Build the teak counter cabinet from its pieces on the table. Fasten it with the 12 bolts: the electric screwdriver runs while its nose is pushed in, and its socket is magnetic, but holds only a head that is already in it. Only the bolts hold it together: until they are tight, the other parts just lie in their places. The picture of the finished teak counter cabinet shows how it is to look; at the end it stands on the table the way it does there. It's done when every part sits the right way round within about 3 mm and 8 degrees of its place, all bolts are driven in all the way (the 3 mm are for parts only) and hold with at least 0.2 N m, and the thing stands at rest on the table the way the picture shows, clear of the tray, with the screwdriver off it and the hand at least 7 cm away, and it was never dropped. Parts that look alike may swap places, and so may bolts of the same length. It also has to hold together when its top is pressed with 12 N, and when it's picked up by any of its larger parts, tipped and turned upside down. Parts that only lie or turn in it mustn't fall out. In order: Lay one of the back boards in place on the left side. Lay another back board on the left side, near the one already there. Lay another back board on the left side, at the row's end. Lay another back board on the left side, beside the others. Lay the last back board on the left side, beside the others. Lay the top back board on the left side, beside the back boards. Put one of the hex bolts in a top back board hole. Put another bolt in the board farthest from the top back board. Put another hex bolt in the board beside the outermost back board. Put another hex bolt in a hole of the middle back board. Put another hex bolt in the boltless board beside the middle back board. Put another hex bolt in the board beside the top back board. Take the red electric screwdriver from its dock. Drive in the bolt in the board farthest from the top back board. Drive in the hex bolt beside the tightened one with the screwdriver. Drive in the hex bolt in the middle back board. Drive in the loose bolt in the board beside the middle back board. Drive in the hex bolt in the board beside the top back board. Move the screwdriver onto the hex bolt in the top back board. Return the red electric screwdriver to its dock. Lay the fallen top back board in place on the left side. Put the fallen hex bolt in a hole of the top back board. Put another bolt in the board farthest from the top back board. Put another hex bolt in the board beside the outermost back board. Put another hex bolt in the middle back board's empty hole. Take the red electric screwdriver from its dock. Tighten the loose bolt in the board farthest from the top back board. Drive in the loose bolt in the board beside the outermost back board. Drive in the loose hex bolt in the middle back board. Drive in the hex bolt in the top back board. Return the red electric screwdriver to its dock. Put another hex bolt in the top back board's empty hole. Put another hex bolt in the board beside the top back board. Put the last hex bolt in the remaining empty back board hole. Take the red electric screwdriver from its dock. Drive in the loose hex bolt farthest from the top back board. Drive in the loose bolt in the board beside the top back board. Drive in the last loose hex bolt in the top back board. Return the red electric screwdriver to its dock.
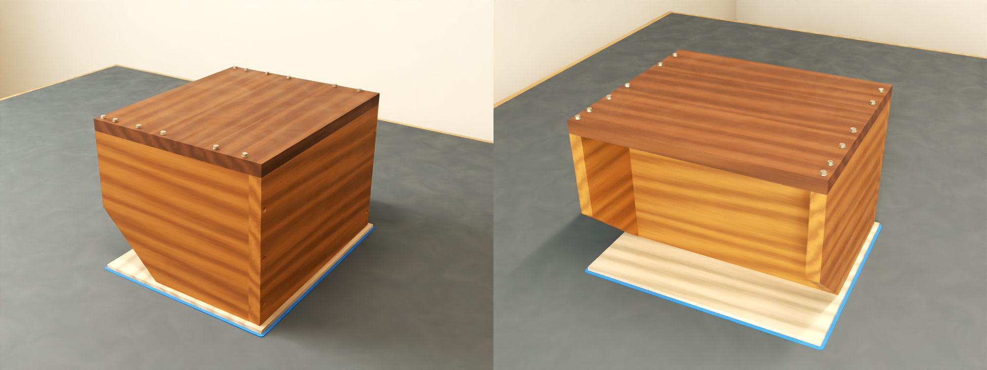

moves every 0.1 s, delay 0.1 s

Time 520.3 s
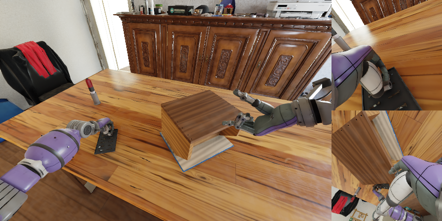C540 R550564325416501554500600499072t515488623i515605624m506544575r490541566e620558235 L425642372520597515507514401000t519459606i519446609m506457574r490460566e407584269 E507539

Lt499499500m500500497
Lt499499501i500503499m500500497r500500497
Lm500500497r500500497
Lm500500497
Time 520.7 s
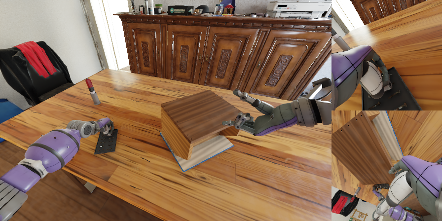C540 R550564325416501554500600499072t515488623i515605624m506544575r490541566e620558235 L426643372520597515507514401000t518460605i519446608m506457570r490459562e407584269 E507539

Li501504498r500499498
hold
hold
L499503499i500503498
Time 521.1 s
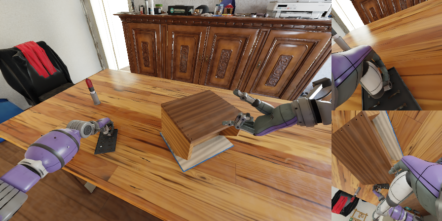C540 R550564325416501554500600499072t515488623i515605624m506544575r490541566e620558235 L426643372520597515507514401000t518460605i519447608m506457568r490459560e407584269 E507539

L499500499r500500501
L500494499m500500501
L500488500i500502499r500500502
L500482500t500499500
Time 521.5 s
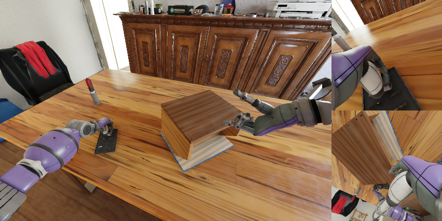C540 R550564325416501554500600498072t515488623i515605624m506544575r490541566e620558235 L426642372520597515507514401000t518460606i519447608m506457568r490459560e407584268 E507539

L500480500m500500501
L500484500
L500489500m500500501r500501501
L500494500
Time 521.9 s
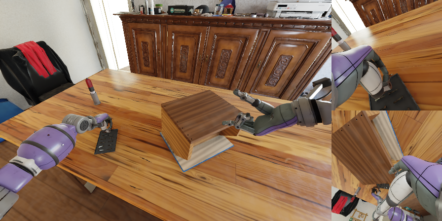C540 R550564325416501554500600499072t515488623i515605624m506544575r490541566e620558235 L426634372520597515507514401000t518460606i519447608m506457569r490458562e404582267 E507539

hold
Lm500499501
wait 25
Rt500504501i500496501
R500500500501500499500t500510502i500490502
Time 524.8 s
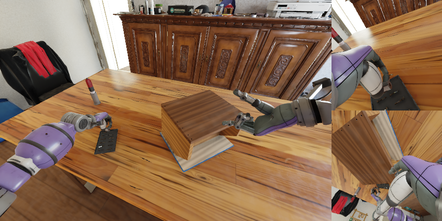C540 R550564325416501554500600499072t515488623i515605624m506544575r490541566e620558235 L426633372520597515507514401000t518460606i519447608m506456570r490459562e404581267 E507539

R500500501502499498500t500511501i500489501
R501500501504499497500t500512500i500487496
R501501501506499496500t500510495i500489491
R501501502508498495500t500511489i500488485
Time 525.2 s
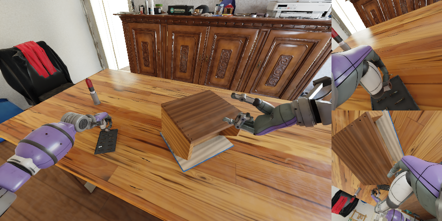C540 R550564326415502553504600503049t515502624i515589623m506544575r490541566e620558235 L426633372520597515507514401000t518460606i519447608m506456570r490459562e404581267 E507539

R501500503509497494500t501512483i501489486
R502501503511497492500t501509486i502490491
R502501503512497490500t501511492i502490497
R502501504513497489500t501510498i501490500
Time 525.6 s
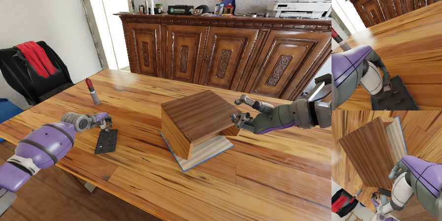C540 R551564327413503550514597519028t516516608i517574608m506544575r490541566e621558234 L426633372520597515507514401000t518460606i519447608m506456570r490459562e404581267 E507539

R502501504514496489500t501512499i501488500
R502501504514496489500i501490500
R502501505513496488500t501506500i501495500
R502501505512496488500t500505500i500497500
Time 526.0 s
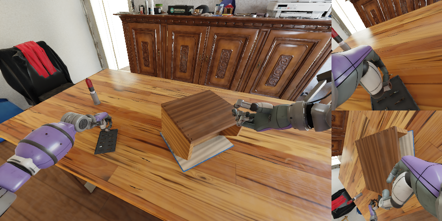C540 R551565328412508546529587539009t517529606i518561608m506543574r490541566e621558233 L426633372520597515507514401000t518460606i519447608m506456570r490459562e404581267 E507539

R502500504513496488500t500504500i500499500
R502500504513496487500t500497499i501496499m500500499r500500499
R502501504512496487500t500501498i501493497m500500497r500500497
R502501504511496488500t501505497i502490495m500500497
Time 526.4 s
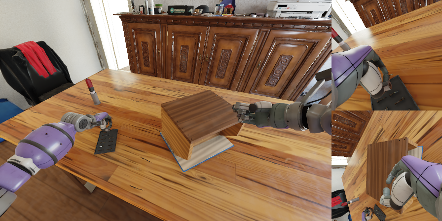C540 R552566330411517542541571557005t518531606i519559608m506543574r490541565e621558232 L426633372520597515507514401000t518460606i519447608m506456570r490459562e404581267 E507539

R502501504511496487500t501508497m500500497r500500497
R502500504510495487500t500498502i499505503m500500502r500500503
R502500505510495486500t499499502i498508504
R502500505510496486500t499498502r500500503
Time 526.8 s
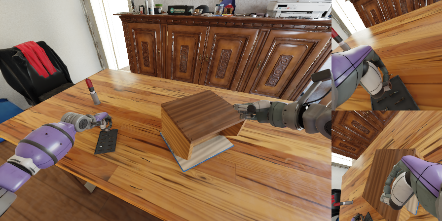C540 R553566332413528540549552570000t518535605i519554606m506543572r490540564e621558233 L426633372520597515507514401000t518460606i519447608m506456570r490459562e404581267 E507539

R501500505511495486500t500501501m500500501
R501500504510495485500
R501500504509495485500
R501500505509495485500
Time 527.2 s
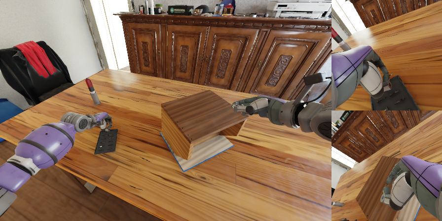C540 R554567334418541539552528580001t518535606i518559608m506543574r490540566e620559234 L426633372520597515507514401000t518460606i519447608m506456570r490459562e404581267 E507539

R502500505509495485500
R502501505508495484500
R501501505508495484500
R501501505508495484500
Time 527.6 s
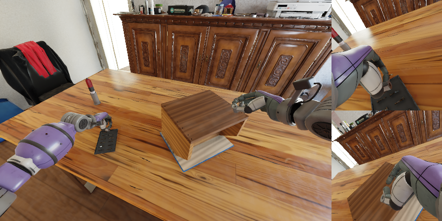C540 R555568336426555539549505587001t518535607i518559608m506543574r490540566e620559235 L426633372520597515507514401000t518460606i519447608m506456570r490459562e404581267 E507539

R501500505507495484500
R501500505506494484500
R501501505506494484500e500495506
R501502505506494485500
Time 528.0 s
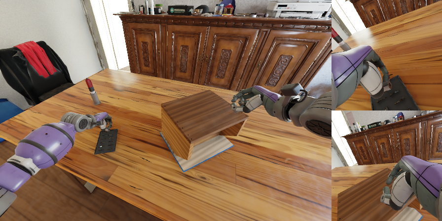C540 R556568338438568539540484590001t518535607i518559608m506543574r490540566e619559238 L426633372520597515507514401000t518460606i519447608m506456570r490459562e404581267 E507539

R501501505506494484500
R500501505505494484500
R500501506504494484500
R501501506504494484500
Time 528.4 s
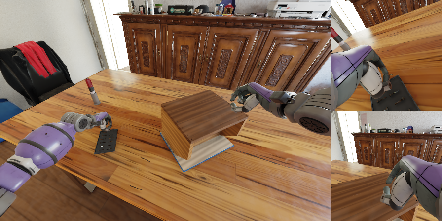C540 R556569341452578540526469591001t518535607i518559608m506543574r490540566e619557240 L426632372520597515507514401000t518460606i519447608m506456570r490459562e404581267 E507539

R501501505504493483500
R501501505504493484500
R501501506504493484500
R500502506503492484500
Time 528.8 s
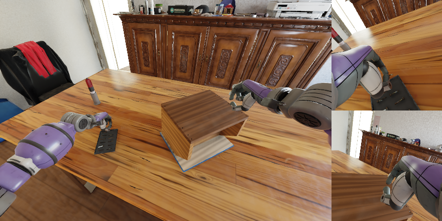C540 R558570343468585541507459591001t518535607i518559608m506543574r490540566e618556244 L426632372520597515507514401000t518460606i519447608m506456570r490459562e404581267 E507539

R500501506503492484500
R500501505502492484500
R501502505502492484500
R501502506502492485500
